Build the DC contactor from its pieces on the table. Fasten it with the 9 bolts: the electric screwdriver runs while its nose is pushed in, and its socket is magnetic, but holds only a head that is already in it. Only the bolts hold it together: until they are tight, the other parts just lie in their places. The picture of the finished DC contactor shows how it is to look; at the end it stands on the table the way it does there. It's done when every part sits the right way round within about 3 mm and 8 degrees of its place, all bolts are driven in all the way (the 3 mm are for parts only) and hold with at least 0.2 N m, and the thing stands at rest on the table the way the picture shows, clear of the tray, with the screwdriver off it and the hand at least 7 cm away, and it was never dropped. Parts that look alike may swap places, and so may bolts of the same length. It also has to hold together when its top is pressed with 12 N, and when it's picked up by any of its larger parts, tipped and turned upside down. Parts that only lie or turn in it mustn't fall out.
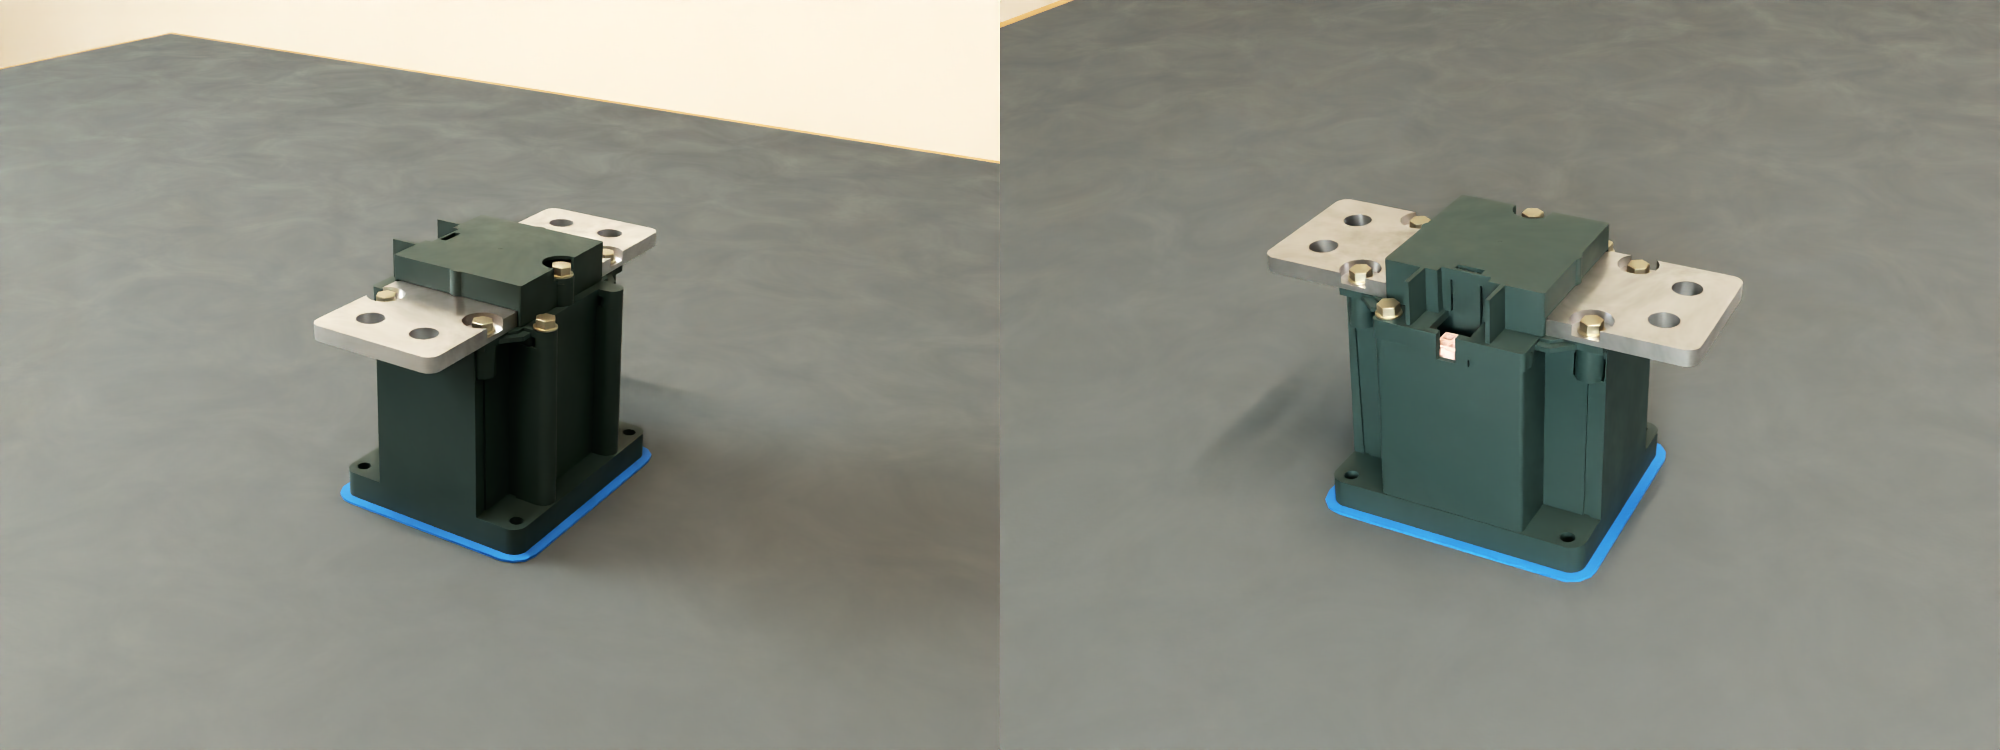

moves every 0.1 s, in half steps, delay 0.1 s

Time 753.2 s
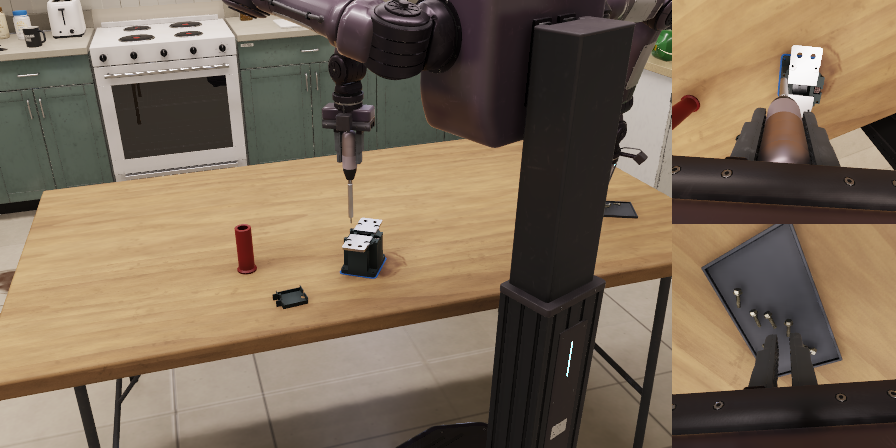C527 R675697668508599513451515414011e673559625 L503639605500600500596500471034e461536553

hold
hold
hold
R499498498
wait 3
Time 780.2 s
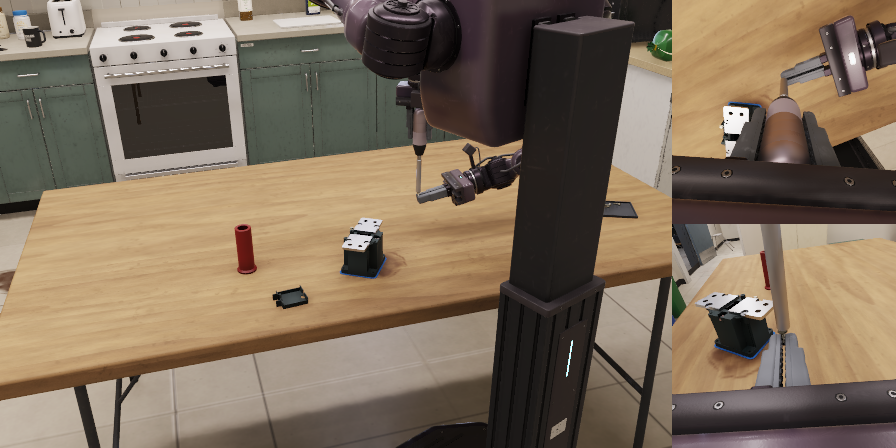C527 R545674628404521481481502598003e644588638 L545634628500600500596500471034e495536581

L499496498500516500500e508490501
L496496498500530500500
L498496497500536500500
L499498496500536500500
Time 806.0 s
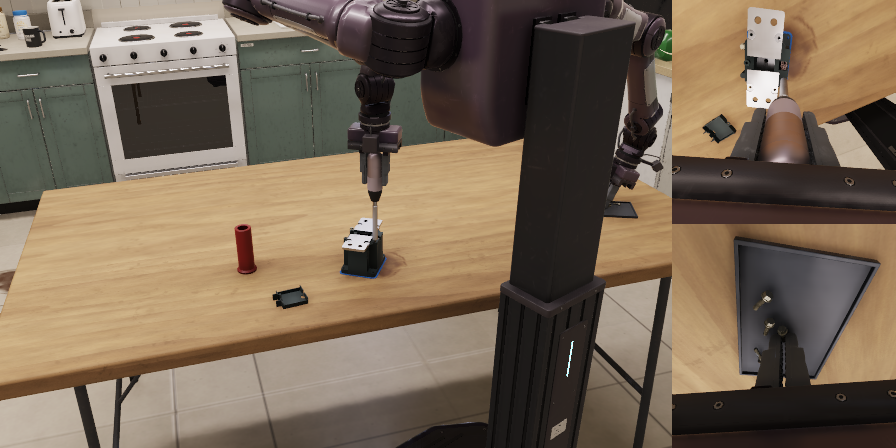C527 R678702669468595498507500400003e666575628 L517646589500600501596500471034e462539555

Le485544489
hold
R499496498 L498504497
R497488500
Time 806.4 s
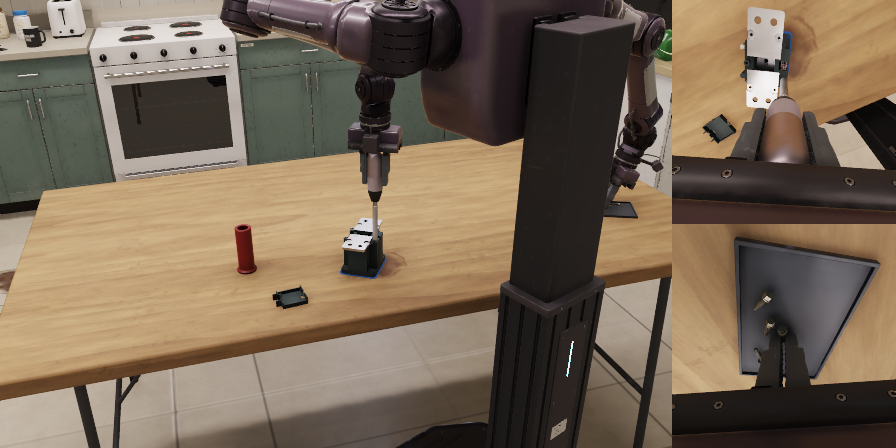C527 R678702669468595498507500400003e666575628 L517646589500600501596500471034e460544554

R497476500500498500500
R495466496501496502500
R480460492505488504500 L499504496
R465458485506480505500
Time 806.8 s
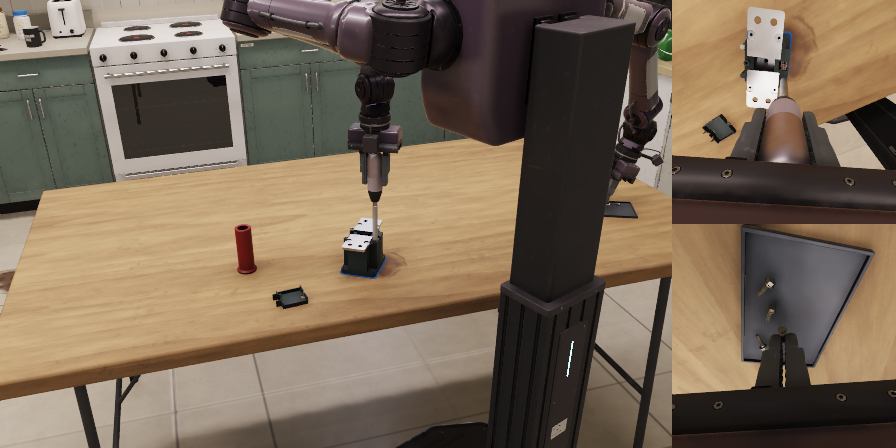C527 R677697669467594498510501401003e668570629 L517646589500600500596500471034e460544554

R444464476511468509500
R425474469515456511500
R409482468518448515500
R401488467521444517500 L499504498
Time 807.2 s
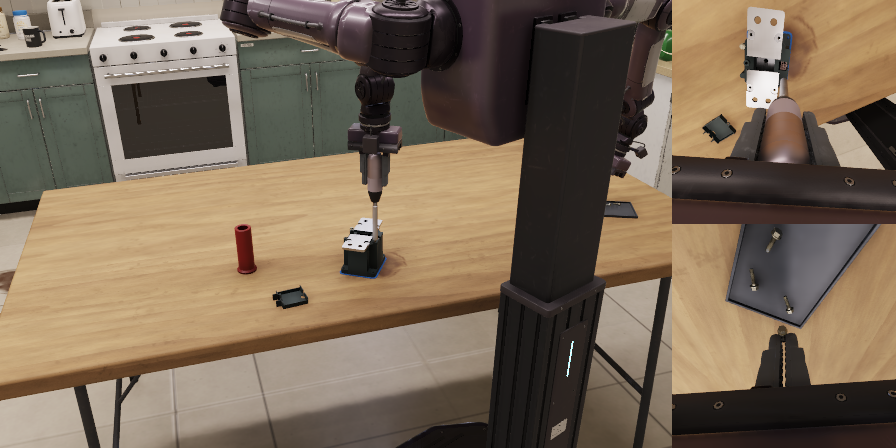C527 R663690664461592497537512408003e673560626 L517646589500600501596500471034e460545554

R401490467524444517500
R404490467525444519500
R405488469528444519500
R401486469528446519500 L499504496
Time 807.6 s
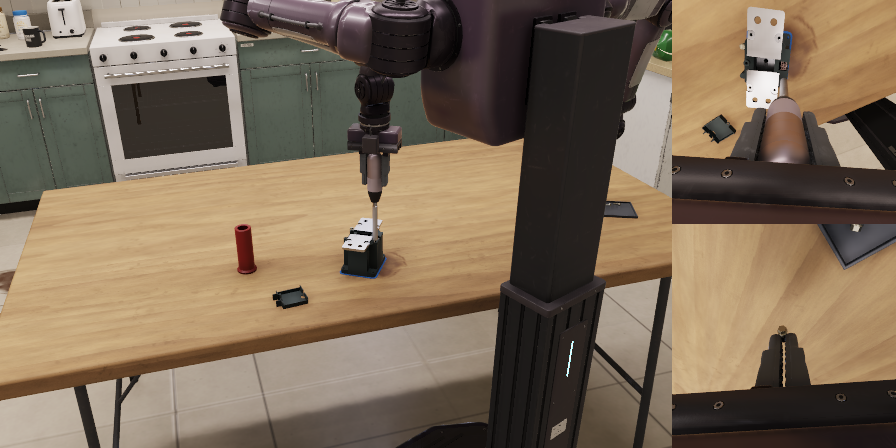C527 R641688657451587495569535436003e674557625 L517646589500600500596500471034e460545554

R398482466530446518500
R400482462533446519500
R402482461534448520500
R403482463534450520500
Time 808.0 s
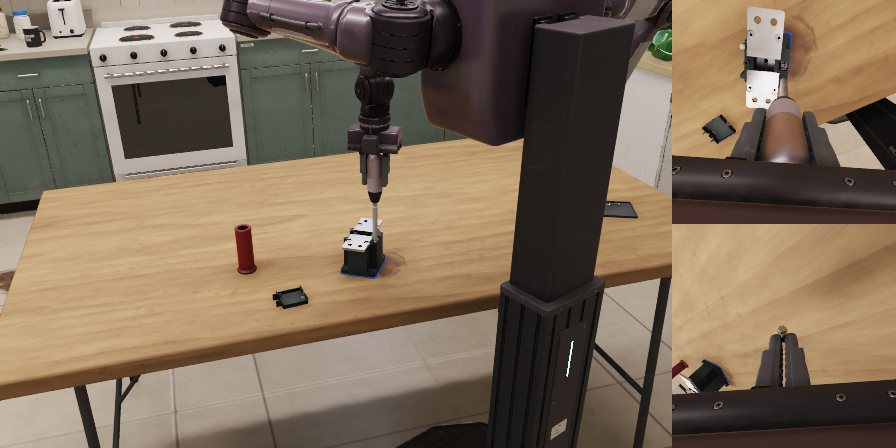C527 R619685650442581493580556479003e673558625 L517646589500600500596500471034e460545554

R403484463535450519500
R404488460537452521500
R404488460538454522500 L500504497
R402486461539454521500e474522526
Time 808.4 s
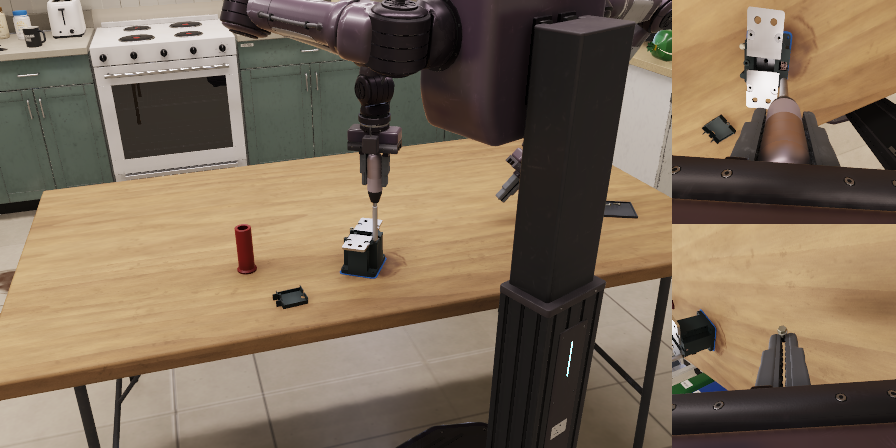C527 R597682642433574490570567526003e671561627 L517646589500600500596500471034e460545554

R402486464541454520500
R402486468542456522500
R404488464542458522500
R401486467545460522500
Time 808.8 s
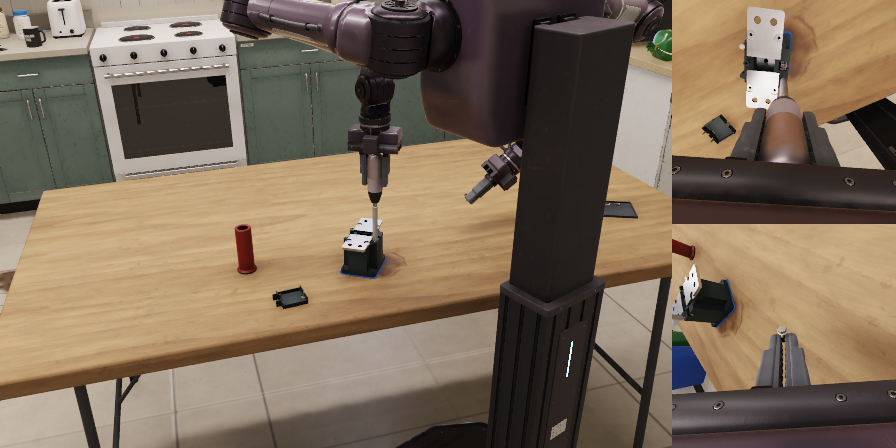C527 R575680635425566488543561567003e665566633 L517647589500600500596500471034e460545554

R401486467545462522500
R403486465546462524500
R403488465548464523500e439534528 L500504497
R403488465548466523500
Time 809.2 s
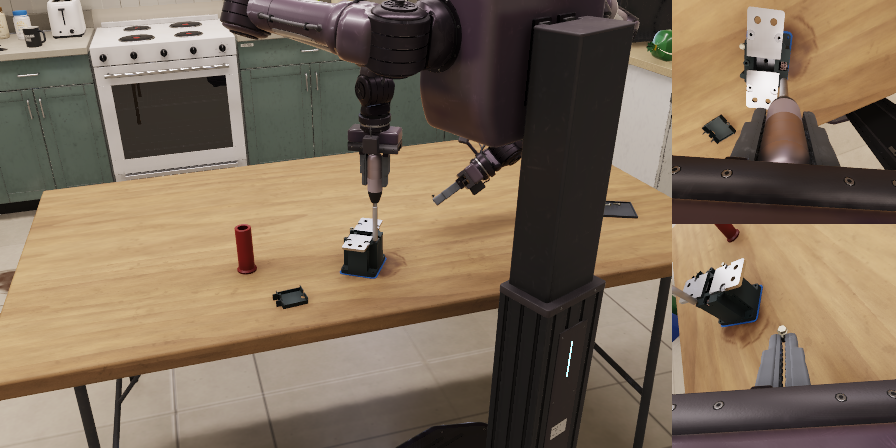C527 R553677628419556486510537593003e655574638 L517647589500600500596500471034e460545554

R407490468541470520500
R417494468536476516500
R430494473526482513500 L499504496
R446494482517488507500
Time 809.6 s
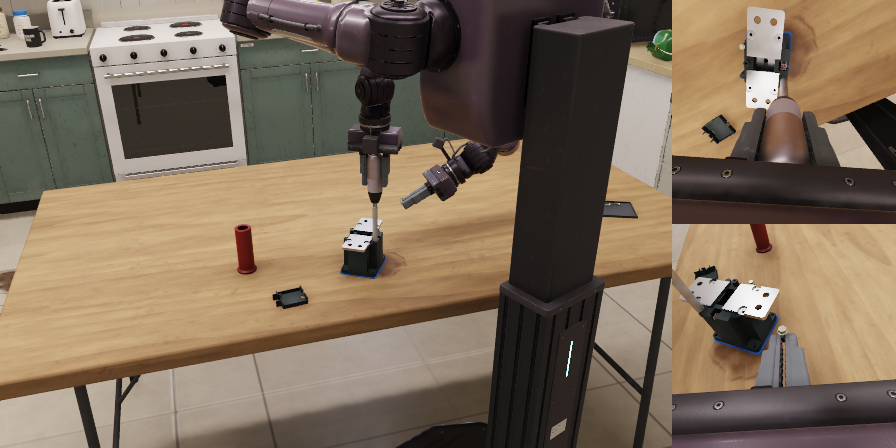C527 R533676622414549484486507599003e641582643 L517647589500600500596500471034e460545555

R463496489509494503500
R481500494504498502500
R492500496
L500504497
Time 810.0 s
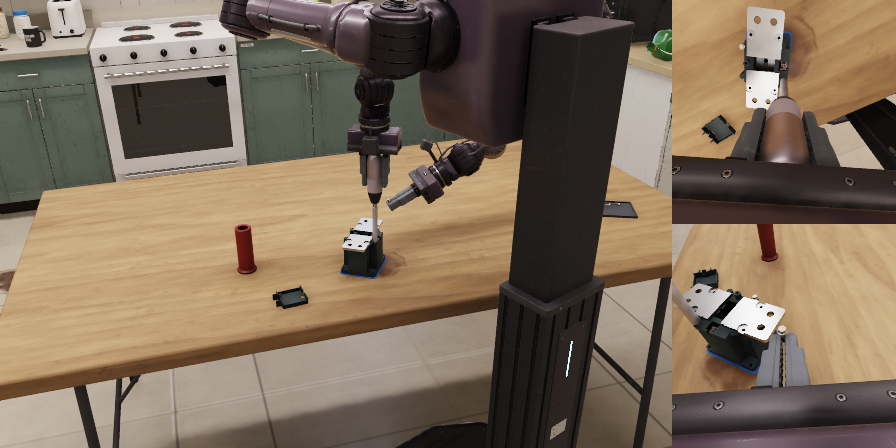C527 R526675620414548484481500598003e635585644 L517647589500600501596500471034e460545554

hold
hold
hold
hold
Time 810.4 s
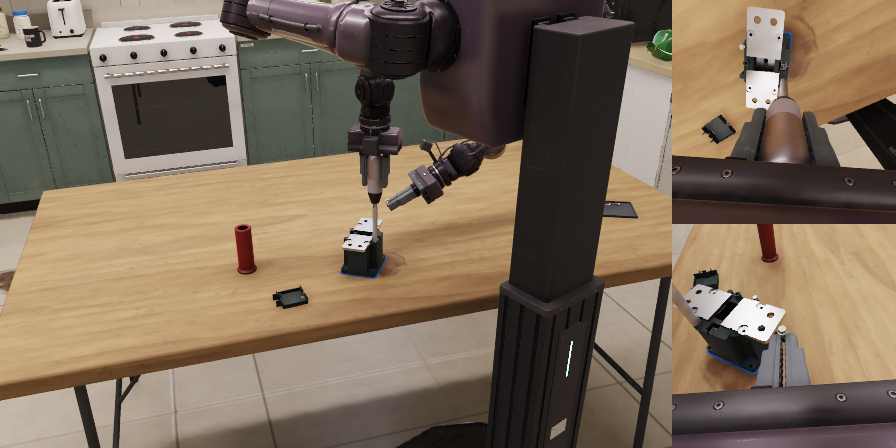C527 R526675620414548484481500598003e635585644 L517647589500600500596500471034e460545554

L500504497
hold
hold
L500504497
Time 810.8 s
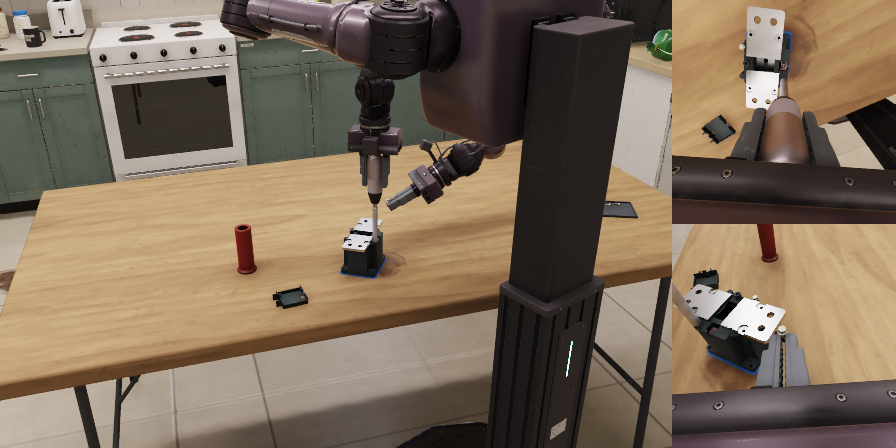C527 R526675620414548484481500598003e635585644 L517647589500600500596500471034e460545555

hold
hold
hold
L500504497
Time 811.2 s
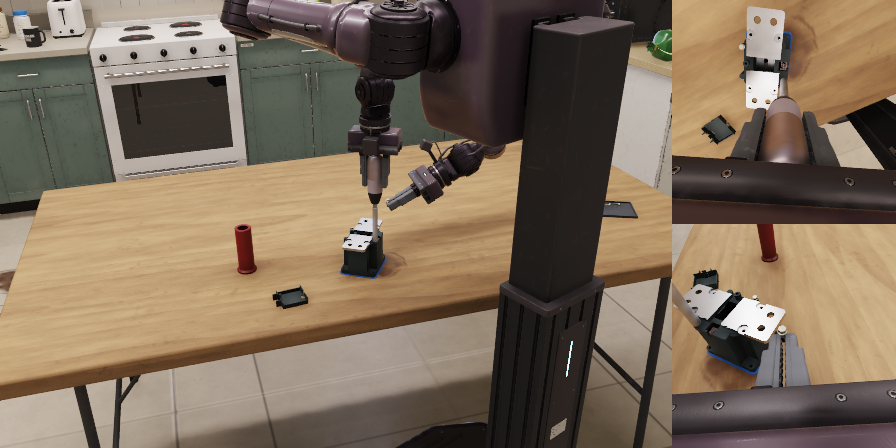C527 R526675620414548484481500598003e635585644 L517647589500600500596500471034e460545555

hold
hold
hold
L500504497
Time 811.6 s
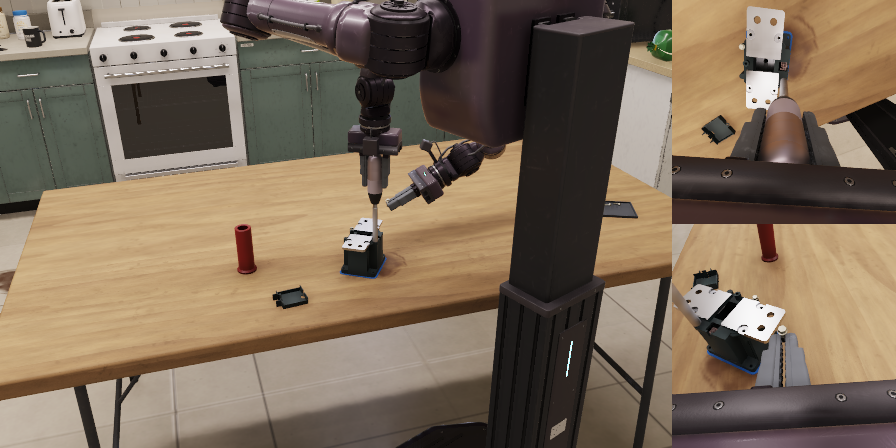C527 R526675620414548484481500598003e635585644 L517647589500600500596500471034e460546555

hold
hold
L500504497
hold
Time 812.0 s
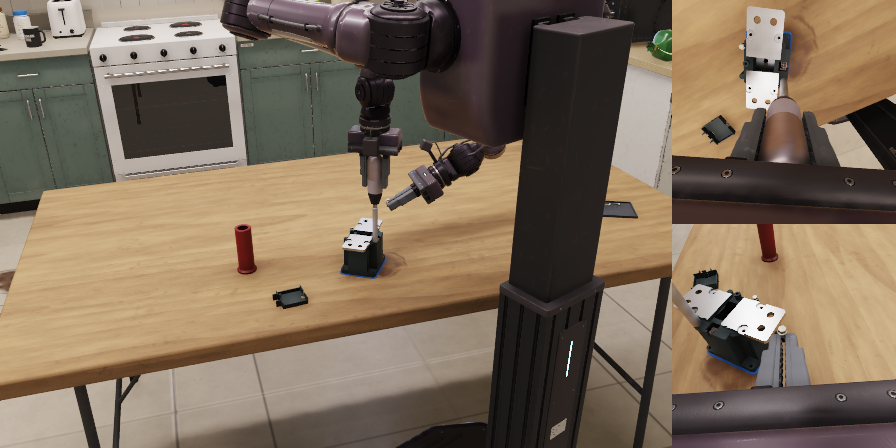C527 R526675620414548484481500598003e635585644 L517647589500600500596500471034e460546555

hold
hold
L500504497
hold
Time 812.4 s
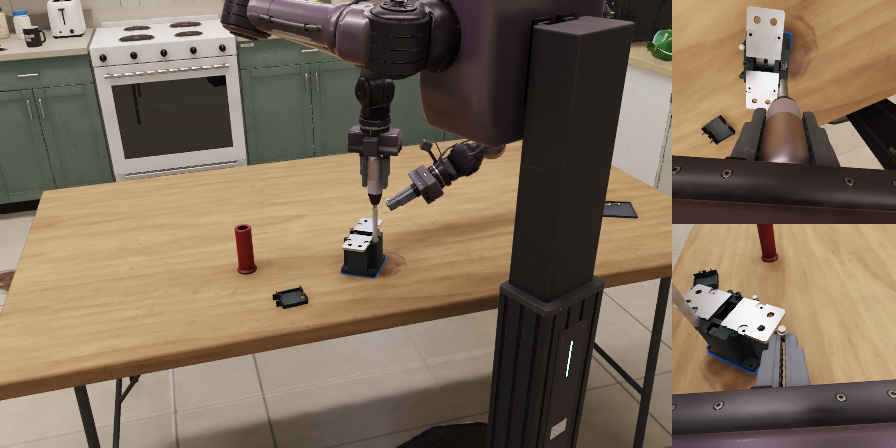C527 R526675620414548484481500598003e635585644 L517648589500600500596500471034e460546555

hold
L500504497
hold
hold
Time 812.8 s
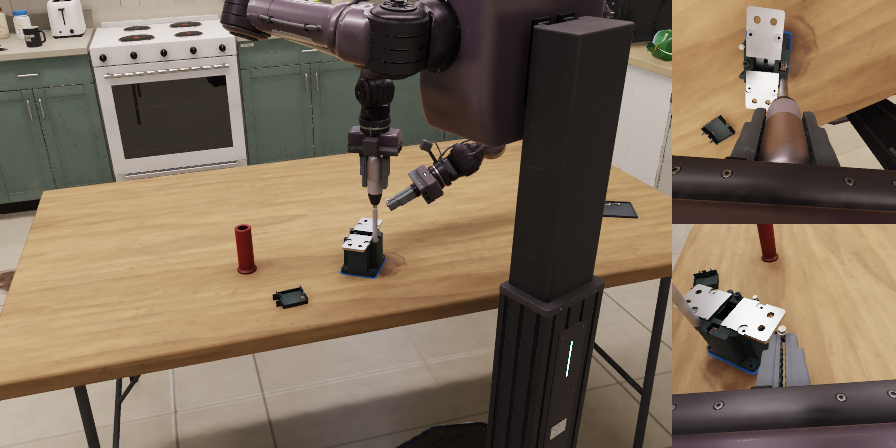C527 R526675620414548484481500598003e635585644 L517648589500600500596500471034e460546555

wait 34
L500500497
L500494497
L499486496
L500474500
L503460508
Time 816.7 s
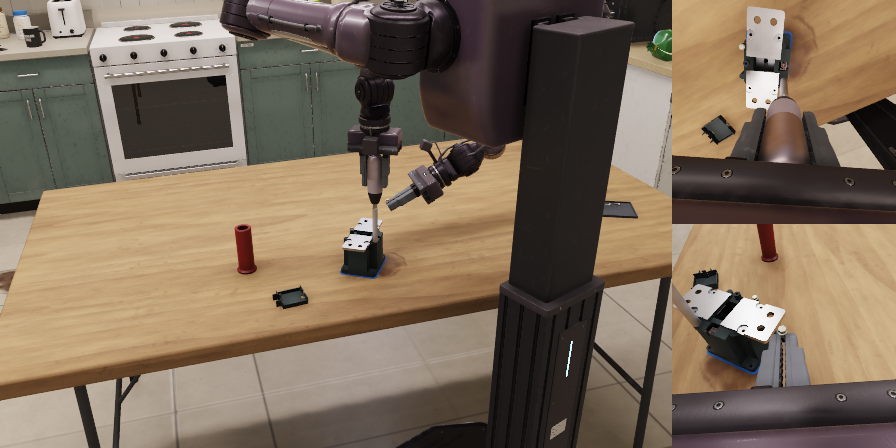C527 R526675620414548484481500598003e635585644 L517647589500600501596500471034e460545554

L509454523e511470509
L514454544
L517454563e530472535
L523458574e543456543
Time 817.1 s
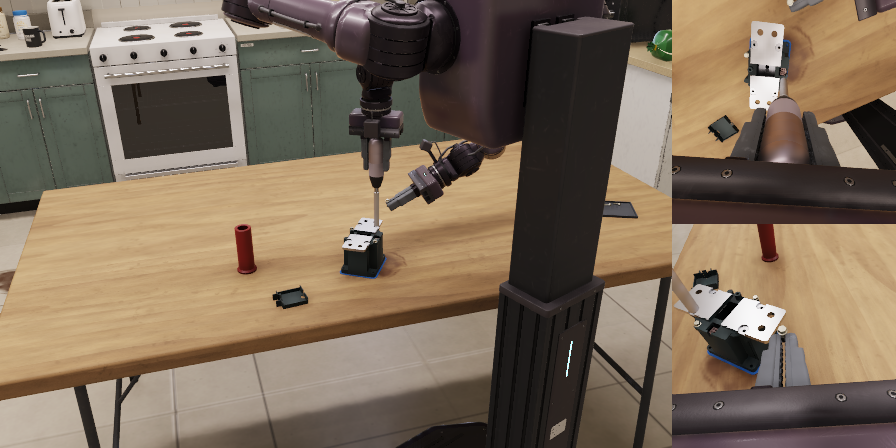C527 R526675620414548484481500598003e635585644 L518638594500600501596500471034e462540556

L521466576
L519474569e542482539
L516482562
L512492552
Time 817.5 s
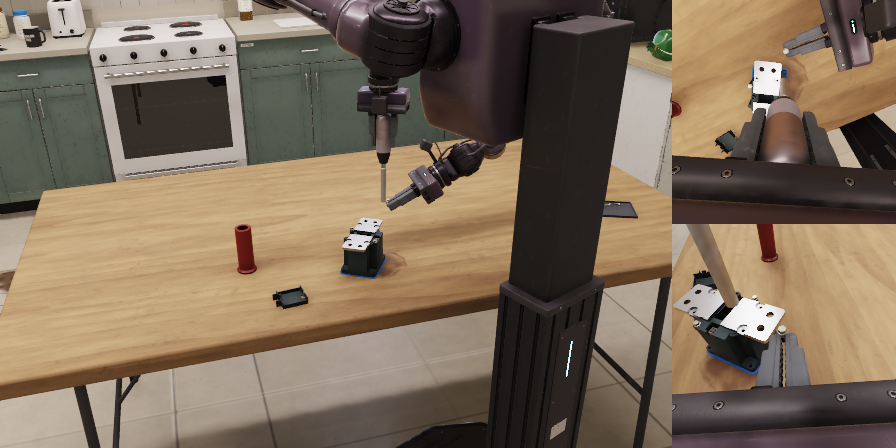C527 R526675620414548484481500598003e635585644 L523630611500600500596500471034e472533565

L509498538
L506498523
L502498510
hold
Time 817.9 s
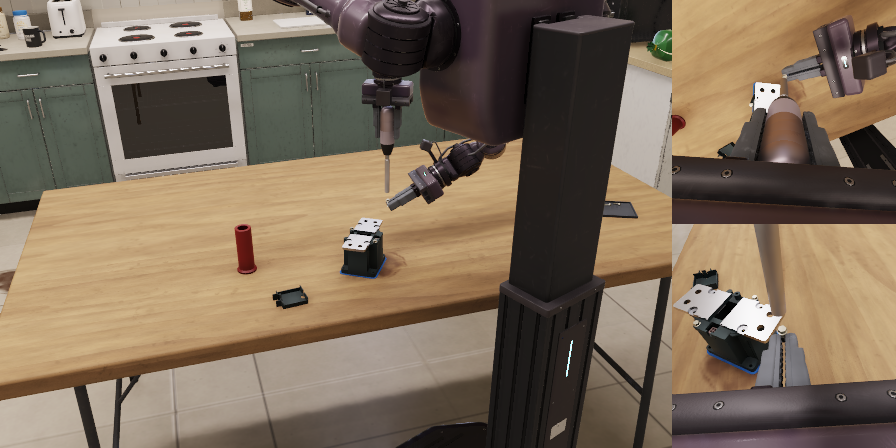C527 R526675620414548484481500598003e634585644 L525630621500600500596500471034e477533571

hold
hold
hold
hold
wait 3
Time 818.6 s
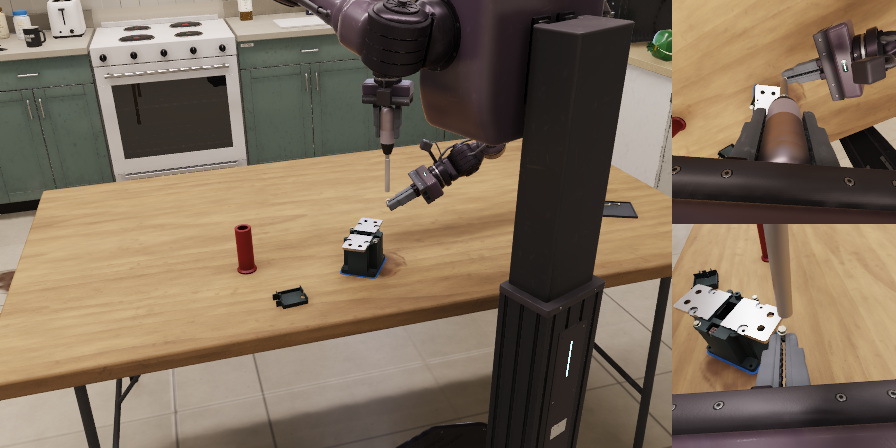C527 R526675620414548484481500598003e634585644 L525630621500600501596500471034e478534571

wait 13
L501500494
L500506493
L499512491
L500516493
L500514493
